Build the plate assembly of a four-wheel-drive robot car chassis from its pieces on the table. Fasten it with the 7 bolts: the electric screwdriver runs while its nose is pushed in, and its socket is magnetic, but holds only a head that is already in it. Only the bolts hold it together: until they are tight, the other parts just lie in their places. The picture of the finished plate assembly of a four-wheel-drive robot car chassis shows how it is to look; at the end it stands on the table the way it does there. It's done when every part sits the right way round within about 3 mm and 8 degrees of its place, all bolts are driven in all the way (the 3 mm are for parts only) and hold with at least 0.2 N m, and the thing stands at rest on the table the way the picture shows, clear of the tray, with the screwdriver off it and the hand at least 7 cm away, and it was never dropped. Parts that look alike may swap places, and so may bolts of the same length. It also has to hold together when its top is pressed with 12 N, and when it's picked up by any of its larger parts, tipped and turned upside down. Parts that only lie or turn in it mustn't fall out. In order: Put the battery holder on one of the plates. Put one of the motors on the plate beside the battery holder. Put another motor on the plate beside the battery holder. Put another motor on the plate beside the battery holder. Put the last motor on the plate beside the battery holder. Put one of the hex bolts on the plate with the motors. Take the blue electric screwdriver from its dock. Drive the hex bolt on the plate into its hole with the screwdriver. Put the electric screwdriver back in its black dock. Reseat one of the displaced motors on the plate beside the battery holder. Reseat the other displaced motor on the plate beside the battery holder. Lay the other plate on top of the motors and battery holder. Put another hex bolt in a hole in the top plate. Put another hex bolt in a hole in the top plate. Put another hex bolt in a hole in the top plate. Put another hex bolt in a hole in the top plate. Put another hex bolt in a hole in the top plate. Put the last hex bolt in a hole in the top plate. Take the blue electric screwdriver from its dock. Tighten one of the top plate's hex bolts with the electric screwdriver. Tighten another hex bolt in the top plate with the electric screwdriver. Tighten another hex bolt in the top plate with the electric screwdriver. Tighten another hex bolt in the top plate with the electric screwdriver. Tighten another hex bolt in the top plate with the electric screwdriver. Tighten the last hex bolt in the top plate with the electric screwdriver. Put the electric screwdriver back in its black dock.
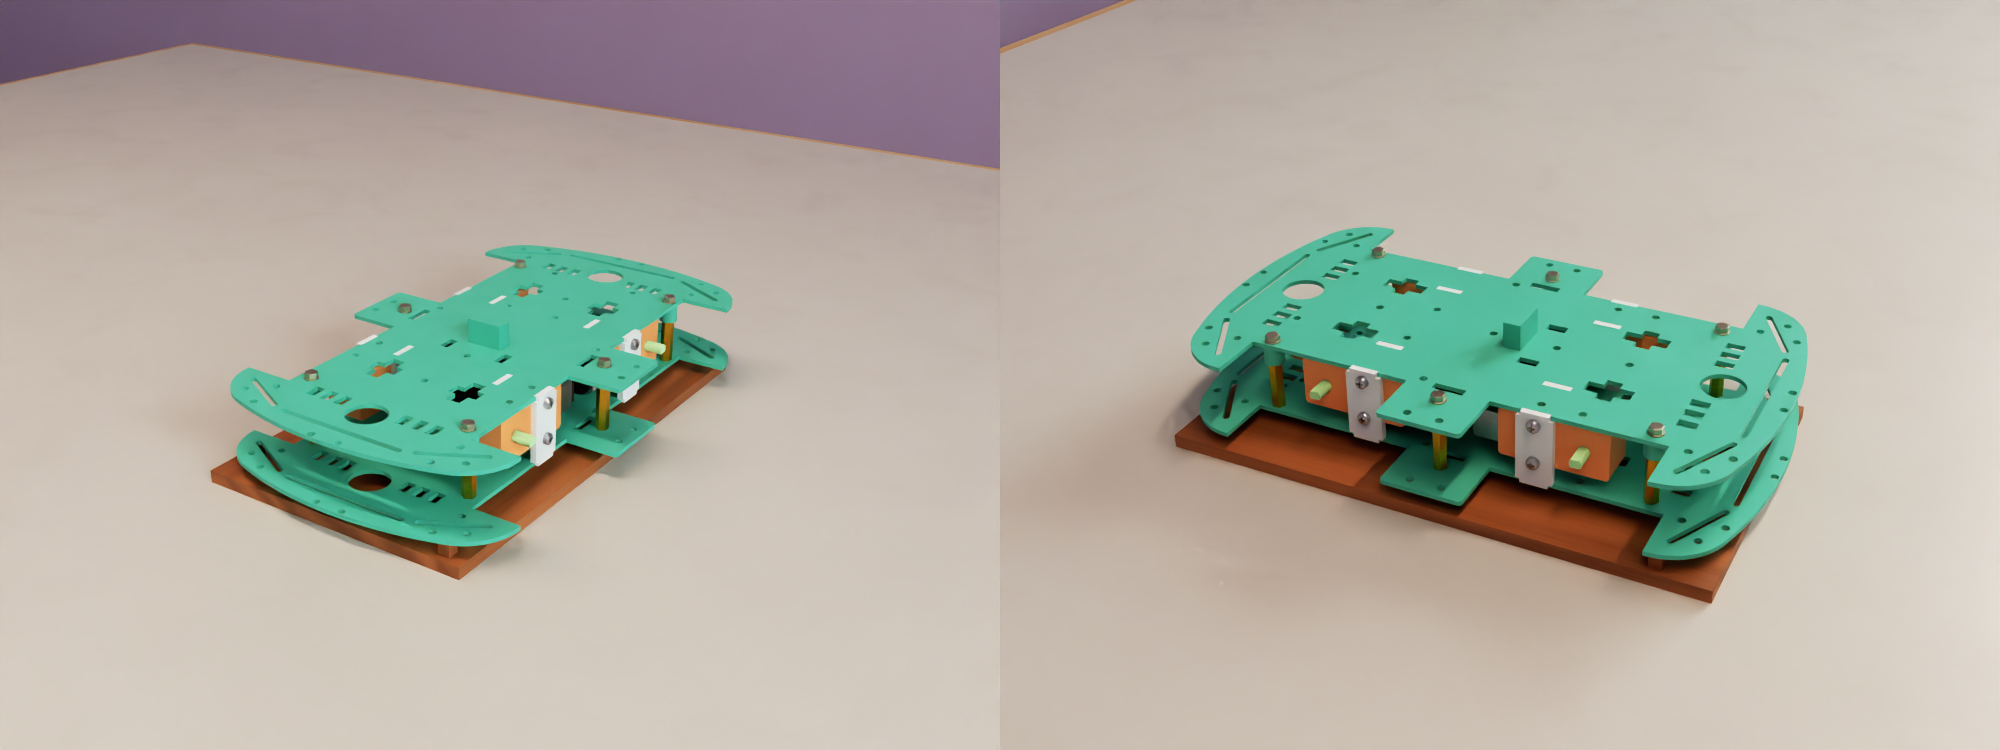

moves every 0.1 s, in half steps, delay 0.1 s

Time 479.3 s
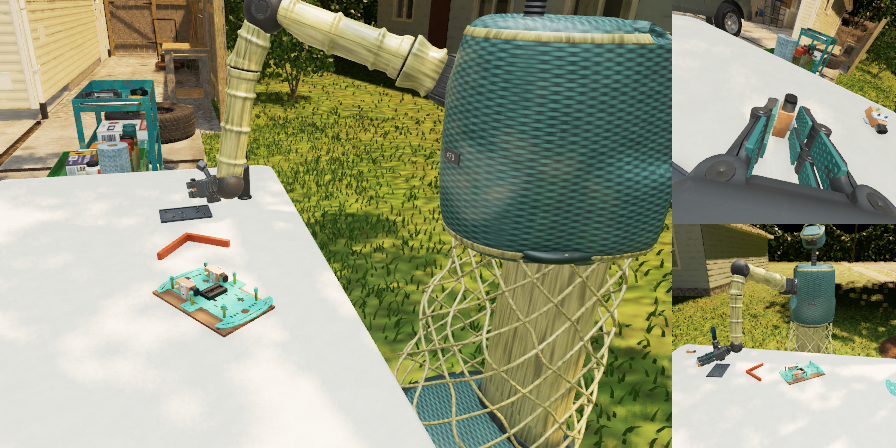C524 R389642636440533572577500564025e454506597

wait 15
R501494499
R501486499e505488507
R503472497
R507460493499500499500
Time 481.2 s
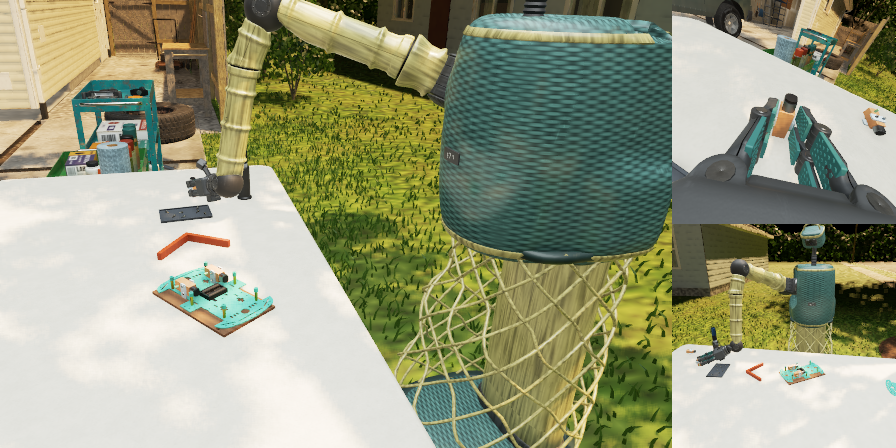C524 R389639635440533572577500564025e455504598

R512446475497500494500e524442503
R516436458492500490500
R524444441488500486500
R529456426485500484500e532430491
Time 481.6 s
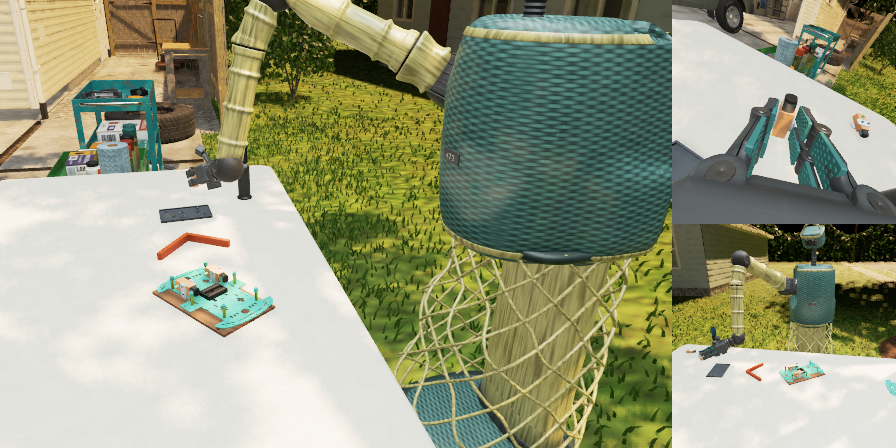C524 R392628627441541570576499565025e461489597

R533468414483500480500
R537474409481500477500e534440493
R540478406481500477500
R542482403479500478500e530454497
